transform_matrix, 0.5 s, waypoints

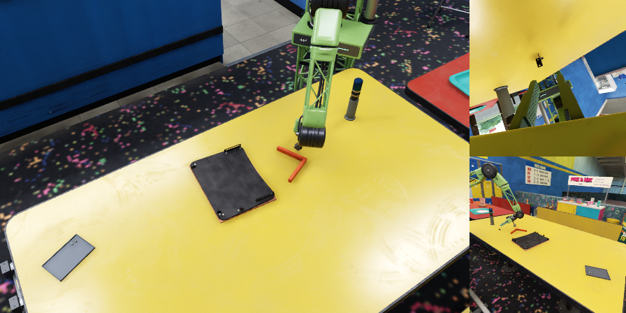R 710 134 819, -79 -30 -53, 25 -95 17, 33. Base. Camera 1944 438 1971, -60 -31 -73, -44 90 -3
matrix: 0.561 0.246 -0.790 0.710 -0.006 -0.953 -0.302 0.134 -0.828 0.174 -0.533 0.819; gripper: 0.033
base: 0.000 0.000 0.000

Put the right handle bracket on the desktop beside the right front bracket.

matrix: 0.443 0.322 -0.837 0.712 0.115 -0.946 -0.303 0.135 -0.889 0.038 -0.456 0.792
